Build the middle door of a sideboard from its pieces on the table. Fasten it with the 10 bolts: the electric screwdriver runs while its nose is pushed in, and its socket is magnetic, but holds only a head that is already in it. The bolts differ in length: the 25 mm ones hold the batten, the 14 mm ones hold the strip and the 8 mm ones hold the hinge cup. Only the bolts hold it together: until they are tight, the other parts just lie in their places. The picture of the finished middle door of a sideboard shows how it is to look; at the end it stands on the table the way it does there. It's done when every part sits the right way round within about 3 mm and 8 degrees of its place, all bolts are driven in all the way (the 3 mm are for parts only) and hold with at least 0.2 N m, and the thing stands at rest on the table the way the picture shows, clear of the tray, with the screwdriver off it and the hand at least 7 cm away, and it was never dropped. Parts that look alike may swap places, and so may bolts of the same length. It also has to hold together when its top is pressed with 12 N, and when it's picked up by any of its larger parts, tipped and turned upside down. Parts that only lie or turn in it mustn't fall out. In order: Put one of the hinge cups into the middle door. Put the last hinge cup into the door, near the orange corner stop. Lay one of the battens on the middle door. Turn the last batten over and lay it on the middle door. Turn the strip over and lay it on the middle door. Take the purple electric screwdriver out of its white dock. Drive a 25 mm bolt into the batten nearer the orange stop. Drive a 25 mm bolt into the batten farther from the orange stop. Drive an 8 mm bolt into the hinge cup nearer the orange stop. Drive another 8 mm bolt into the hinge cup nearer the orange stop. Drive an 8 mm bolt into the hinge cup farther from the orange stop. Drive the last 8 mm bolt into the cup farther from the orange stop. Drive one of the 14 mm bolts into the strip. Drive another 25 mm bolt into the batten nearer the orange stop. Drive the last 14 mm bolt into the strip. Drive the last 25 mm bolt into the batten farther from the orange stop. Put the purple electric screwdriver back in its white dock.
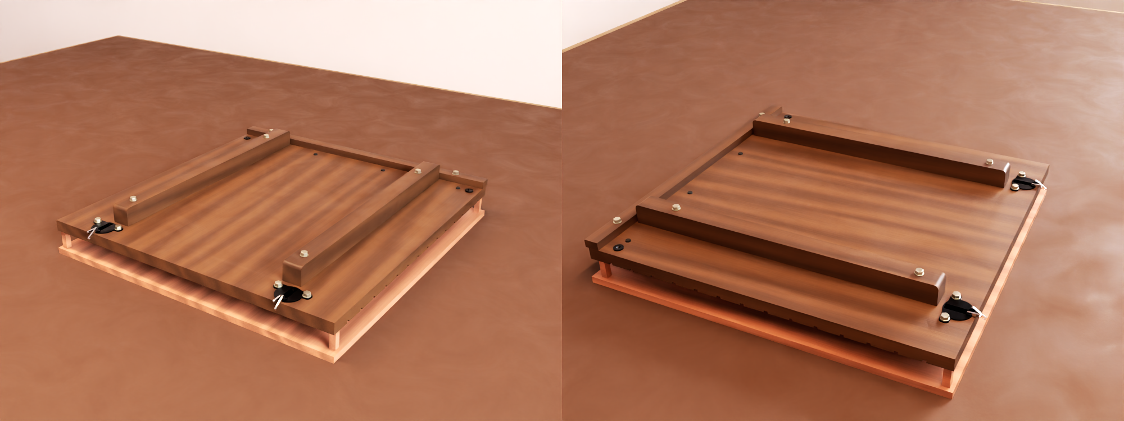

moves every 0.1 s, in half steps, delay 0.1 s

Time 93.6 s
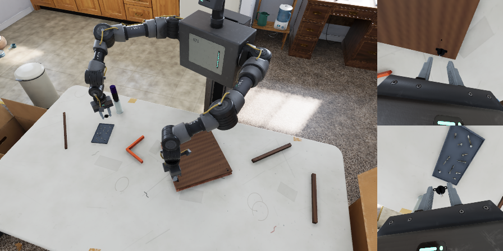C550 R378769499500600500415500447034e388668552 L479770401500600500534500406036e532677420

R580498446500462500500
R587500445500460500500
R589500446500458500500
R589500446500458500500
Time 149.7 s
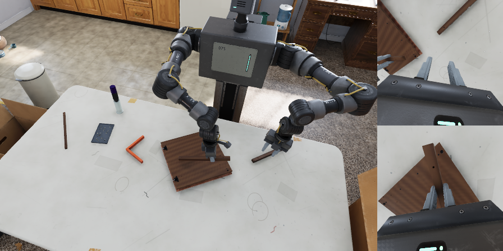C550 R529766423513599497495498400017e473670458 L595744417484599505586516451040e663661425

R511526509502444521500 L564550485492508479500
R505516502500462513500 L549534485492506483500
R503518503501480507500 L535528492495504487500
R501508503501492503500 L515512496
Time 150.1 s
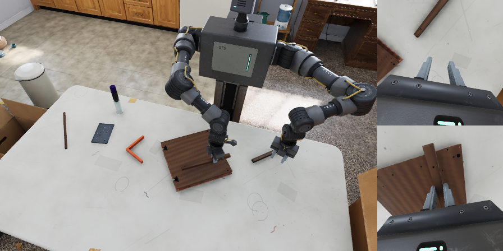C550 R531771425501600500530500405017e487669455 L607753414498600501584502446040e663661425

R499502502 L504504500
hold
hold
hold
hold
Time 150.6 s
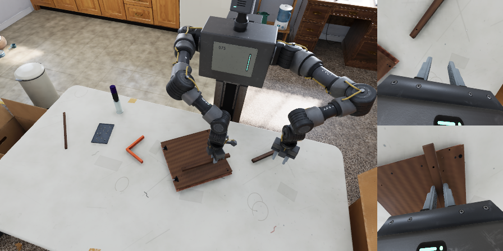C550 R531771425500600501532501405017e489670455 L608754414500600500584500445040e663662425

hold
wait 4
R497500497
R493502490
R486504483
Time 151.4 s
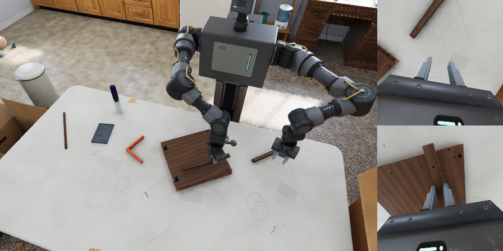C550 R531771424500600501532500405017e489670455 L608754414500600500584500445040e663662425

R481508478
R483512479
R487516485
R493520492
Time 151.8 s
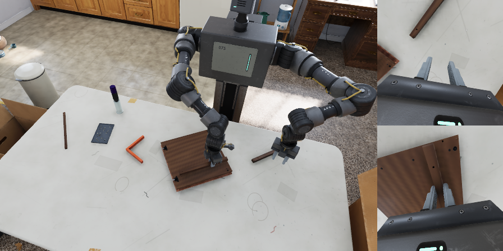C550 R528774420500600501532501405017e489671455 L608754414500600500584500445040e663662425

R497522497
R500520500
R500514500
R500510500
